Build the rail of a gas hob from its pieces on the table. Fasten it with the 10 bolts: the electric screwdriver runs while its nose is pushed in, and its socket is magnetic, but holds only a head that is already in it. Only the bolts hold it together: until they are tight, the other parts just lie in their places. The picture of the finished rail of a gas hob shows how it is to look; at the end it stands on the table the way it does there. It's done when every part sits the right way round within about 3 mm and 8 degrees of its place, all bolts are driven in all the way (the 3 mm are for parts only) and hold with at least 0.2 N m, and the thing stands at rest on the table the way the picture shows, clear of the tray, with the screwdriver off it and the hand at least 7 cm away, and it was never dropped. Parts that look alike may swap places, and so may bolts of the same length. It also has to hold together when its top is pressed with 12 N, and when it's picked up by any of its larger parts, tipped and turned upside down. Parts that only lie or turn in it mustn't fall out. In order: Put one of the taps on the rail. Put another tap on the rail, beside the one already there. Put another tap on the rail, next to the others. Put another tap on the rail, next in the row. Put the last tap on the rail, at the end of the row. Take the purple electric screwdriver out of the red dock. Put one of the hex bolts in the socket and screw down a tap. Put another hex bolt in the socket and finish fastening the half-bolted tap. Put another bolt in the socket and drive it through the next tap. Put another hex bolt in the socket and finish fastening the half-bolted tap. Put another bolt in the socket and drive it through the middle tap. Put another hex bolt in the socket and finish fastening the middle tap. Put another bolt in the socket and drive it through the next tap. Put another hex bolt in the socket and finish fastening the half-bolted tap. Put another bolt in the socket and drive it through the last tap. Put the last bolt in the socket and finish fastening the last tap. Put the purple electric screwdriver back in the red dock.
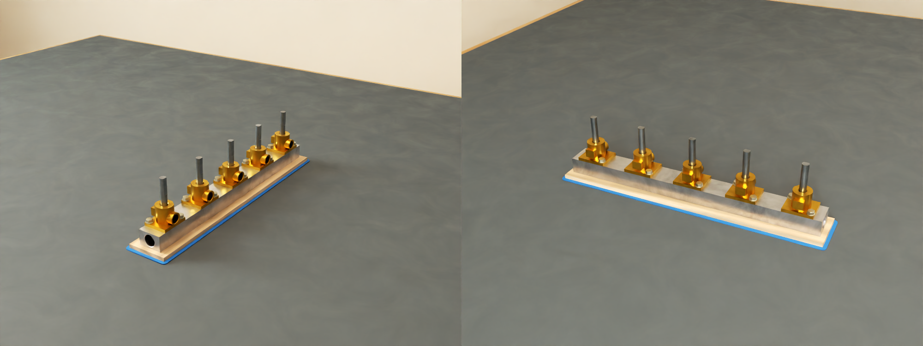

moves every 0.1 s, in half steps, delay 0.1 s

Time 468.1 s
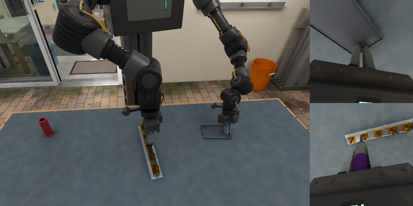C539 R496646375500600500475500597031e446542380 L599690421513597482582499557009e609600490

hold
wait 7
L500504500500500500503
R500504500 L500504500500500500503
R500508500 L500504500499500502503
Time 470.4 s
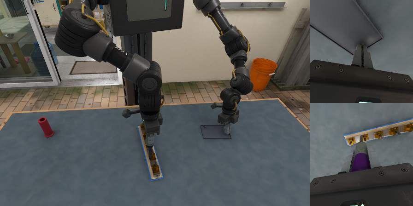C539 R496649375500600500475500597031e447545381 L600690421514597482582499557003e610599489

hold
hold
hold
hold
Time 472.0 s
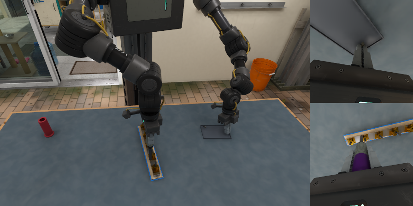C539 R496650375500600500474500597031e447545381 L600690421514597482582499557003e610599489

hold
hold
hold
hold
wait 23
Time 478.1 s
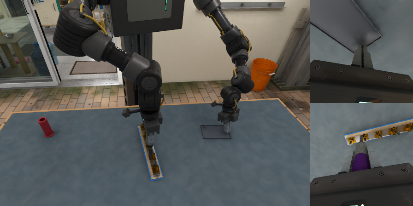C539 R496647374500600501475499597031e446544381 L598687421512598482584499554003e611599490

R511424517504500489500 L462482494505570498500e510480480
R524434537509500478500 L461490491505576498500
R537452553512500468500 L462492487503578497500
R539478565517500466500 L461496491501576496500
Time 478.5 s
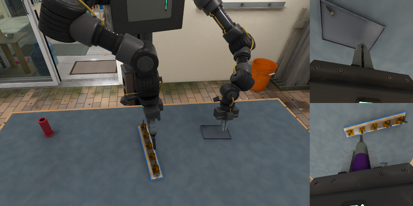C539 R500632380513599505475498597031e437534379 L590684419504598481600496502003e613594486

R543484561515500467500 L461490489499576497500
R539484554514500469500 L463492490499576497500
R533486547510500474500 L461492489497576497500
R525488540509500478500 L461492489495578496500e502480477
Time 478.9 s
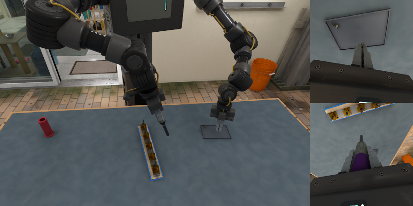C539 R507630390531594513475495597031e430538378 L584682417497598480590494458003e614592483

R519490529506500485500 L461492489493576495500
R512492520504500489500 L461492491491576495500
L461492489489576496500
L461492489489576496500
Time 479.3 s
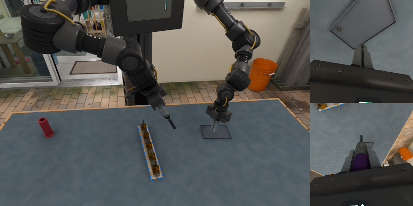C539 R510628395540590516474494596031e426541379 L576681415490597479557488419003e614589479

L461492489487576495500
L461492491487576495500e499480476
L463490490484576496500
L463490490482576495500
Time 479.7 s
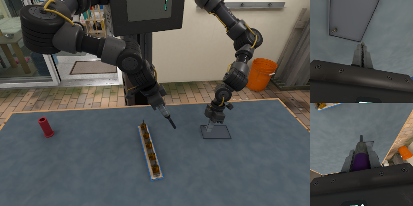C539 R510628395540590516474494596031e425542379 L569679413481596478509480403003e613586475

L461492491481576495500
L461492491479574494500
L461492491479572494500
L462490492476572495500
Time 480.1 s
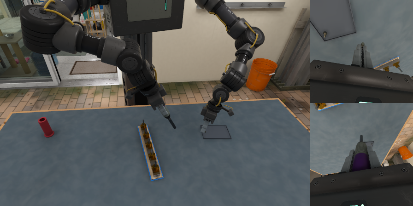C539 R510628395540590516474494596031e425542379 L561678411473594477459468414003e613583471

L461490489476572495500
L461490491474572494500
L461490489472572494500e490482475
L462492492470572495500
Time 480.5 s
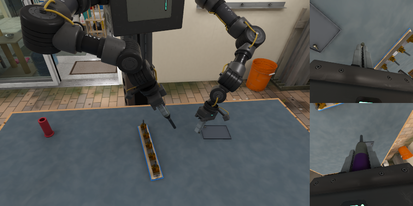C539 R510628395540590516474494596031e425542379 L553676409465591477424459450003e611580467

L462490492468570494500
L462492494468570494500
L462490492466568493500
L461490489466568493500
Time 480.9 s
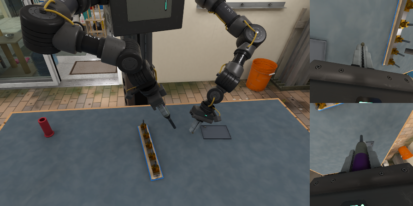C539 R510628395540590516474494596031e425542379 L546674408458588477410457501003e609578463

L461490489464568495500
L463490490462568494500
L462492492462568494500e482484474
L462492492460564493500
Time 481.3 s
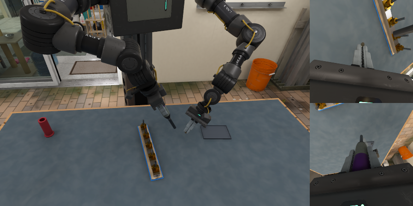C539 R510628395540590516474494596031e425542379 L538672406451584477421468551003e606575458

L465490491461560496500
L466492493463556496500
L473492492467546496500
L477494493474536496500
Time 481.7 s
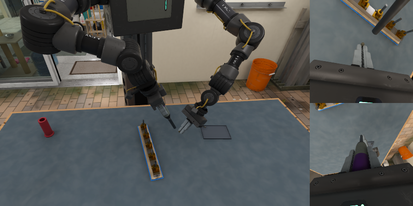C539 R510628395540590516474494596031e425542379 L531671404444580477448488584003e603573454

L484494496482526497500
L490496498488518498500
L494498500
hold
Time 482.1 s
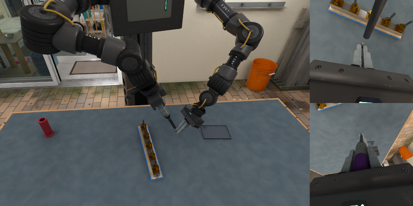C539 R510628395540590516474494596031e425542379 L529670403442578477463499593003e601572452

hold
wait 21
R502506501
R504516501
R504524501
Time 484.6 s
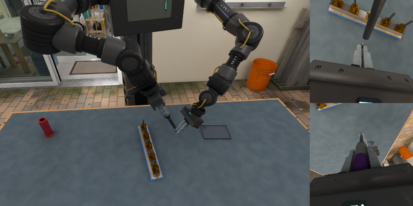C539 R510629395540590516474494596031e426542379 L528670403442578477463499593003e601572452

R506522502
R505516504
R505510504
R504506501 L502498501
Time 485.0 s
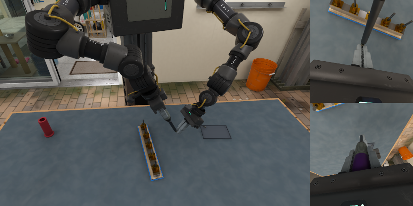C539 R511633396540590517474494596031e427545379 L528670403442578477463499593003e601572452

R504506501
R504502501
R503500503
R500500504496494499500
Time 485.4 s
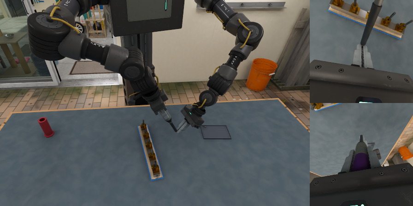C539 R512635396540590517474494596031e428546379 L529670403442578477463499593003e601572452

R495502507493486497500
R495502502491476495500
R495504496489470496500
R500502494485464494500 L498498499497500501500
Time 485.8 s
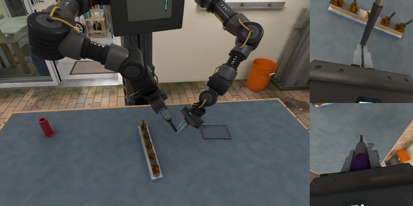C539 R512635396541590516466499594031e427546379 L529670403442578477463499593003e601572452

R506500496481460495500e518484498
R507498503477452493500
R505498508474446490500
R499502508469434486500
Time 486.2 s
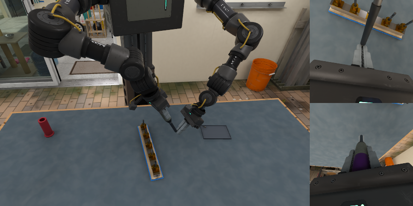C539 R512635396540590517442511581031e429544379 L529670403442578476463500593003e601572452

R497500503463420484500e507480498
R496500499459406484500
R499498497455400483500
R501498498453398482500 L502500501
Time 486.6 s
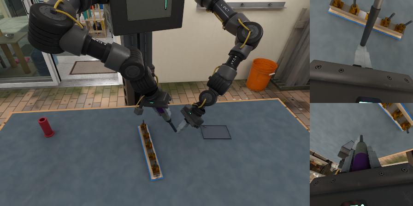C539 R512635396541590516413533536031e431540379 L528670403442578476463500593000e601572452

R503498499455398483500e520472499
R502498501466426489500
R500498500483464494500
hold
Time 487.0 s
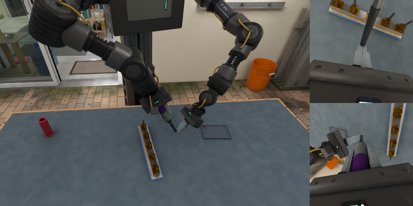C539 R512635396540590516416543467031e434536379 L528670403442578477463500593000e601572452

R498498499498500499500
hold
hold
R500498500
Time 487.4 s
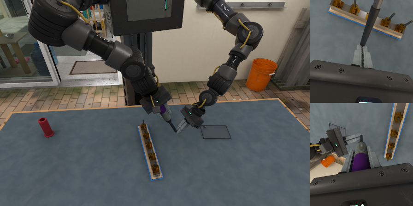C539 R512635396540590516418543463031e434536379 L528670403442578477463500593002e601572452

hold
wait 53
L500500500500500500514
L500500500500500500512
hold
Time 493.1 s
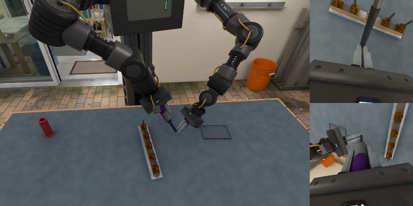C539 R512635396540590516418543463031e434536379 L528670403442578477463500593003e601572452

L499500502
R499496502 L501498503
R493484497502502501500 L510490506
R487472491503508503500 L526482510503498499500
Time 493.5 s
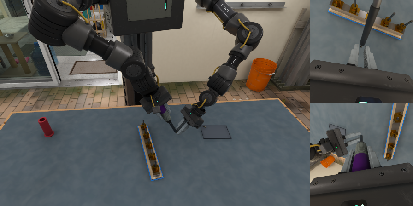C539 R512635396540590516418543463031e434535379 L529670403442578477463500593015e602572452

R486474480509528510500 L542482518515488499500
R490486475514546518500 L551488528530474499500
R493496467519560524500 L552502533544460498500
R494498461517566528500e532490501 L548510531549454495500
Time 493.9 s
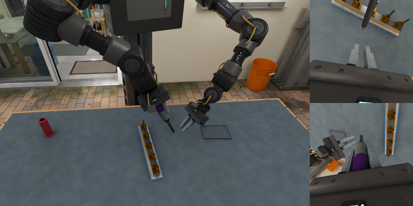C539 R510631393536592515410539480031e433532378 L536667406444580480455491589015e606568454

R492498460515570527500 L545514532552450494500e504492500
R492498460511572526500e533494504 L543514532550448492500
R491502462510572523500 L544518536549446489500e507504498
R494494461508574523500e535494505 L544510530546446486500
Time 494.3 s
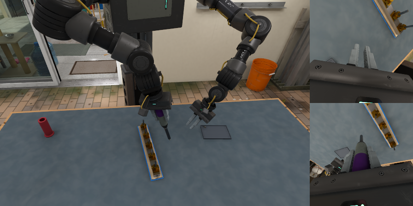C539 R508632385524596510406521527031e438532379 L545670413452587491429467562015e608567455

R490504464508574524500 L546518537547444484500e504510500
R494496461504572523500e538496506 L544508530543444482500
R491504462502572522500 L546516535542444480500
R494498461499572519500 L546508531538444478500
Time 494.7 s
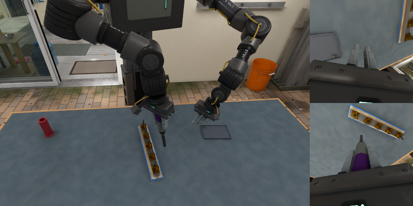C539 R506632376511599505433503575031e447532380 L555673420464593504408464513015e608567455

R490512466498566516500 L545514534537442476500
R491520469497556514500 L545512532535442475500
R493534478496538509500 L542514531533444474500
R496546488498520506500 L539516528528450477500
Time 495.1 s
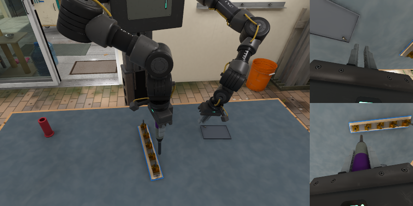C539 R505635369501600501470499595031e453537382 L564675426475596515407481469015e606569455

R497544492 L532524523521460478500
R498532495 L525530518515470482500
R499514497 L515530512509482488500
R497504501 L506526507504492495500
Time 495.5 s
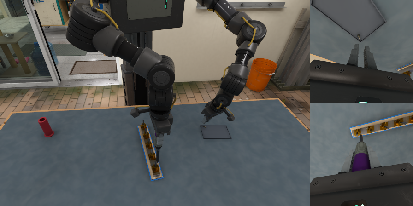C539 R505642368499600500475499597031e454542383 L569679430482596523416497445015e604572455

L499516502
L500506500
hold
hold
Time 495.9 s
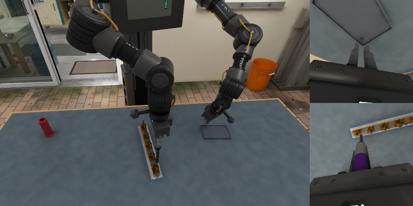C539 R504643368500600500475500597031e454542383 L570683431483596524418500442015e601575455

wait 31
R500500500 L499502502
R498506499 L496512505500502500500
R498510499 L495520507500504500500
R499512497 L493526508500504500500
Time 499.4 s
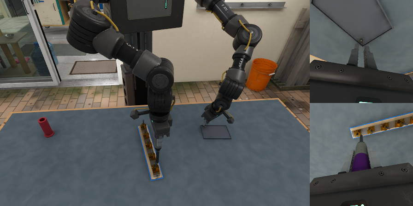C539 R504644368500600500475500597031e454543383 L570684431483596524418500443015e601575455

R499508497 L493524506500504500500
R496504500 L495520507
R496500500 L499514504
R498500499 L498514506
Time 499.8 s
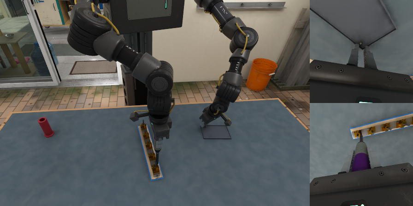C539 R504646367500600500475500597031e454544383 L569689433484596525417500445015e598578455

R503498497 L497512503
R504498500 L497508503
R503500503
R499500504
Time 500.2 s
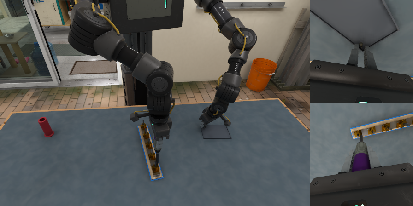C539 R504646367500600500475500597031e455544383 L569690433484596524417500445015e597579455

R496498500
R497498497
R502498494
R504498500
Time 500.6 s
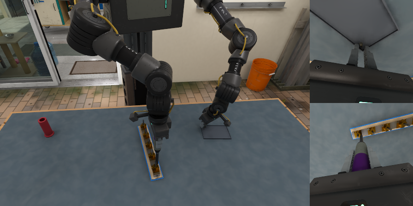C539 R504646367500600501475499597031e454545383 L569690433484596524417500445015e597579455

R505498504
R498498506
R495498502
R497498497
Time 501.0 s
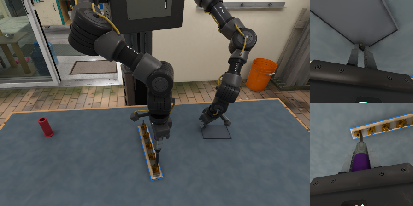C539 R504646367500600500475500597031e454545383 L569690433484596524417500445015e597579455

R502500494
R507500498
R505500504
R498498506
